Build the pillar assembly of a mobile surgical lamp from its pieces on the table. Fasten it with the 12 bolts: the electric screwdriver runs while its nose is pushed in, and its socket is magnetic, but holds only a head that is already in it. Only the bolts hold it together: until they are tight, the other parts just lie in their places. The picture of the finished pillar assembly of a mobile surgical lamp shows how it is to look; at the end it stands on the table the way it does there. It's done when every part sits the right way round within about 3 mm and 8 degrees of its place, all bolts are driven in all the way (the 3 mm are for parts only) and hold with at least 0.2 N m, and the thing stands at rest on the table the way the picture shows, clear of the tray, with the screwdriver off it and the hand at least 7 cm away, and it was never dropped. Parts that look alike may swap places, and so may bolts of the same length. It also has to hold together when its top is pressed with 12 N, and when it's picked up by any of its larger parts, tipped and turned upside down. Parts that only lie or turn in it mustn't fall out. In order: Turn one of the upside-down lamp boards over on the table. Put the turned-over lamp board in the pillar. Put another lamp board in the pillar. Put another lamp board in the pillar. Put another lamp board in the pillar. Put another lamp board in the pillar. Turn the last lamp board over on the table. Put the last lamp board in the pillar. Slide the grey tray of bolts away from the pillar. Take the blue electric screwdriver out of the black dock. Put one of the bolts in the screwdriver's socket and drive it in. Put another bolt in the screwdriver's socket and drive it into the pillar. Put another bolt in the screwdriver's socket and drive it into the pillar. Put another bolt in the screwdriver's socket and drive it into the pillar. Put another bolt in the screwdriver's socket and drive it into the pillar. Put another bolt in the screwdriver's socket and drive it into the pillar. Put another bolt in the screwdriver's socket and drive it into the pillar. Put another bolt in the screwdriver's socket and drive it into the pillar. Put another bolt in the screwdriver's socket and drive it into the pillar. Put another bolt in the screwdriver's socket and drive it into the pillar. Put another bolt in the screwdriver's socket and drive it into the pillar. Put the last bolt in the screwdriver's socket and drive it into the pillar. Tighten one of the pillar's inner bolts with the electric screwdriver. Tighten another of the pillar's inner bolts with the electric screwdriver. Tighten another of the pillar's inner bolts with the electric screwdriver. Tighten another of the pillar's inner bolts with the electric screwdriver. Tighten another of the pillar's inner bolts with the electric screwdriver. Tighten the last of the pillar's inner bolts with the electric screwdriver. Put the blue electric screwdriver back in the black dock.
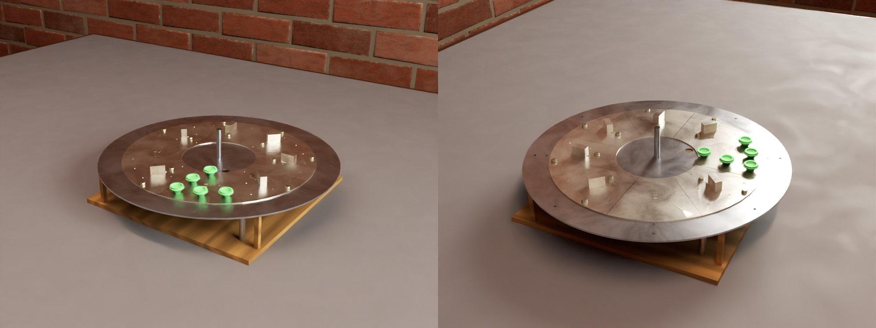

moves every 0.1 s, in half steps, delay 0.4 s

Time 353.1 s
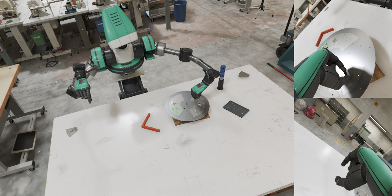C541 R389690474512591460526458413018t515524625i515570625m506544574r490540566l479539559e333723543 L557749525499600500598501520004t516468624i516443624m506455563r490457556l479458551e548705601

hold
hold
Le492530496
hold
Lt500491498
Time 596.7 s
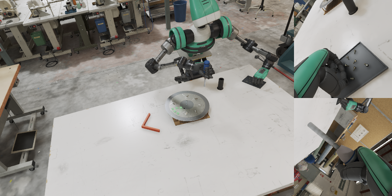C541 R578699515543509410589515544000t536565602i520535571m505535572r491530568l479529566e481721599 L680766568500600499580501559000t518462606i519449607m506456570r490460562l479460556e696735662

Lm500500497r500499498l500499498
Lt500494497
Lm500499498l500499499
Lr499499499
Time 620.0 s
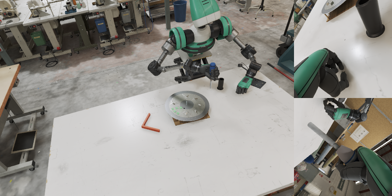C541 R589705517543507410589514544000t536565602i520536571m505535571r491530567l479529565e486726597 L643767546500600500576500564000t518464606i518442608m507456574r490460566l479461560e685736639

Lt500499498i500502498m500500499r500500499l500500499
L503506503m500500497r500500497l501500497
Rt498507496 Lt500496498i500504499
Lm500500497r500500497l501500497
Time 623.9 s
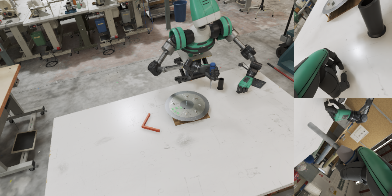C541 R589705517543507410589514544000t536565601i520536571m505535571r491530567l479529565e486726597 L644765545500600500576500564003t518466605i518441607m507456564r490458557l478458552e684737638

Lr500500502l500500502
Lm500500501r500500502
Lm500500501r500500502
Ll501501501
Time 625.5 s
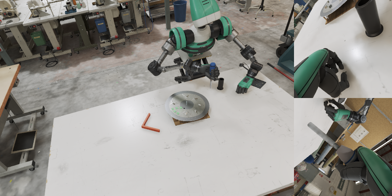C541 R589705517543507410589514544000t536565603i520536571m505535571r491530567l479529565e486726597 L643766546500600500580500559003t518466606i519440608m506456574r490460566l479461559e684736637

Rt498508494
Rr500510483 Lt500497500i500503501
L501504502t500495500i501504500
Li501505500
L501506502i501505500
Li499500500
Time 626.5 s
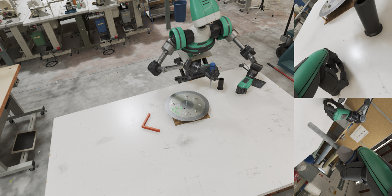C541 R589705517543507410589514544000t536565602i520536571m505535571r492530567l479529565e486726597 L643767545499600500581501559000t518462607i519445608m506456574r490460566l479461559e683737637

Lt501496498i501505498m500500497r500500497l501500497
Lm500500497r500500497
Rr498510483 L503506503m500500497r500500497l501499498
Rt497507496 Lt500497499i500504499m500500497r500500497l500500498
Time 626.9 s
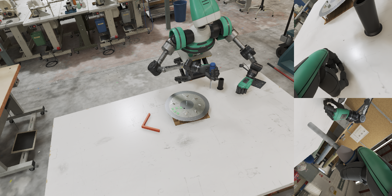C541 R589705517543507410589514544000t536565602i520536571m505535571r491530567l479529565e486726597 L643767546499600500581501559000t518462605i519445606m506456572r490460564l479461558e683737637

L503508503m500500497l500500498
L501508502m500500497r500499497l500500498
Rt498507496 Lt500496499m500500497l500499498
L503506503m500499498
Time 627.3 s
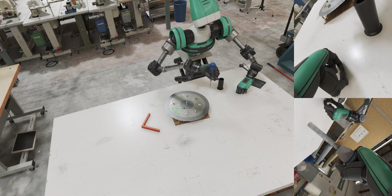C541 R589705517543507410589514544000t536565602i520536571m505535571r491530567l479529565e486726597 L643767545499600500581501559000t518461604i519447606m506456568r490460560l479460555e683737637

Lm500499498r500499499l500499499
Ll500499499
Lr499498499
hold
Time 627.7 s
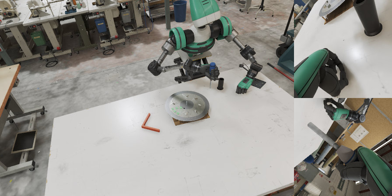C541 R589705517543507410589514544000t536565602i520536571m505535571r491530567l479529565e486726597 L643767546499600499581501559000t518461605i519447606m506456564r490459557l479460552e683737637

hold
Ri501508486r499510482
Le486512501
hold
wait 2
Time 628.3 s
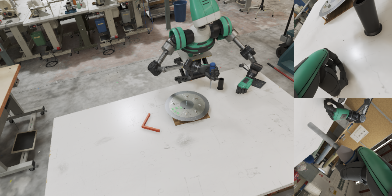C541 R589705517543507410589514544000t536565602i520536571m505535571r491530567l479529565e486726597 L643767546499600500581501559000t518460605i519447606m506455562r490457556l478459551e683737637

hold
hold
hold
hold
Rt498507495
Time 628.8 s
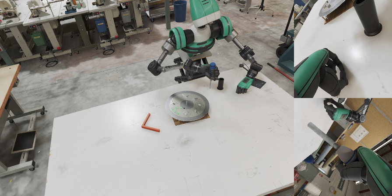C541 R589705517543507410589514544000t536565602i520536571m505535571r491530567l479529565e486726597 L643767546499600500581501559000t518460605i519447606m506455562r490457556l478459551e682738637

Lt500497499
Rm501506480 Lt500499499i500502499
Ri502508486 Lt500501500i500499500
hold
Rm500506480r499510483 L501506502t500502500i500498500
Lt500503500i499497501
Lt500504500i499496501
Lt500504501i499496502
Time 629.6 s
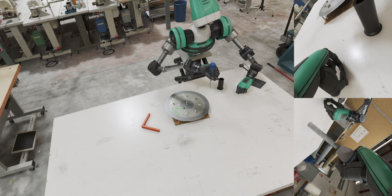C541 R589705517543507410589514544000t536565601i520536571m506535571r491530567l479529565e486726597 L643767546499600500581501559000t518461605i519447605m506455562r490457556l478459551e682738637

Ri501508486
Rt498507496 L500502500i499496503
L500498503t500502502i499496503
L500494503i499496503
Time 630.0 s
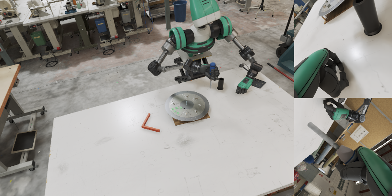C541 R589705517543507410589514544000t536565601i520536571m506535571r491530567l479529565e486726597 L643768546499600500581501559000t518464604i519445605m506455562r490457556l478459551e682738637

L500488500t500500501
L504482492t500498499
L510480484t500499500m500501504r500501504l500500502
L509486485m500501506l500501503
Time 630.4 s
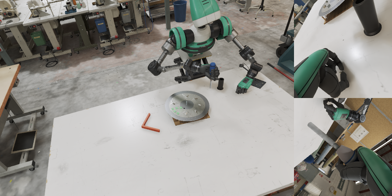C541 R589705517543507410589514544000t537565602i520536571m506535571r491530567l479529565e486726597 L643767546500600500581500559001t518465605i519443606m506455562r490457556l478459551e682738637

Rm499506480 Lt500501501m500500507r501503504l501502506
Lm500500503r500501505
Lm500500502r500501505l500500503
Rl499510483 Lm500500502r500499503l500500502
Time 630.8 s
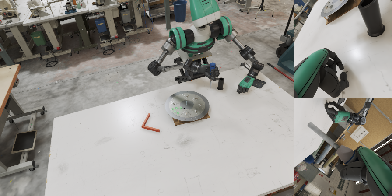C541 R589705517543507410589514544000t537565602i520536571m506535571r491530567l479529565e486726597 L644764544500600500581500559001t518465606i518441608m506456565r490458558l478459552e682737635

Rm500506480 Lr500500502l500500502
Rt497507496 Lm500500502
Lm500500502r500500501
Ri500509486 Lm500500502r500500501
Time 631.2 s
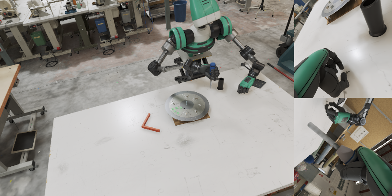C541 R589705517543507410589514544000t537565602i520536571m505535571r491530567l479529565e486726597 L644764543500600500581500559002t518465606i518441608m506456570r490460564l478460557e681736634

Lm500500502
Lm500500502
L500502503
Rl499510482 L496508508499494498500
L493514511499490498500
Ri501508486 L494516508
L495512504
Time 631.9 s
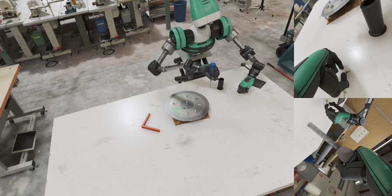C541 R589705517543507410589514544000t536565602i519536571m505535571r491530567l479529566e486726597 L645764543500600500581500559002t518465606i518441608m506457574r490460566l478461559e681736635

L498506501
hold
hold
hold
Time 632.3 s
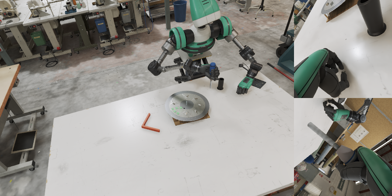C541 R589705517543507410589514544000t536565602i519536571m505535571r491530567l479529566e486726597 L643767545500600499578500563002t518466606i518441608m506457574r490460566l478461559e682738637

Li500499501
Ri502508486 Lt499497500i500503501
L498504501t499496500i500504500
Lt500496500i501505500
L501506502i500505500
L503506503i500505500
Lt500502499i500501499
Lt500499498i500503498m500500498r500500498l501500499
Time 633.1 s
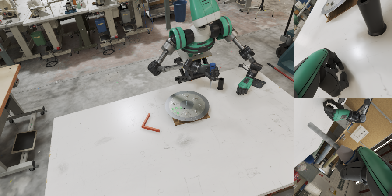C541 R589705517543507410589514544000t536565602i520536571m505535571r491530567l479529566e486726597 L643767545500600499578501563000t517463606i518443608m506457574r490460566l478461559e682738637

Lt501496497i501505497m500500497r500500497l501500497
Li501504498m500500497r500500497
L503506503t501496498i501505498m500500497r500500497l500500497
Lm500500497r500500497
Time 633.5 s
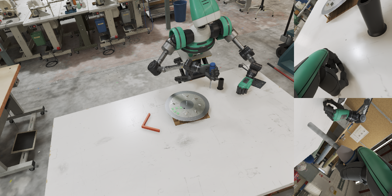C541 R589705517543507410589514544000t536565602i520536571m505535571r491530567l479529566e486726597 L643767545500600499578501563000t518463606i519445607m506457574r490460566l478461559e681738637

Ri501508486 L501506502t500497499m500500497r500500497l500500498
Lm500500497r500500497l500499498
L503508503m500500497l500499498
Lt500496499i501504499m500500497r500499497l500499498
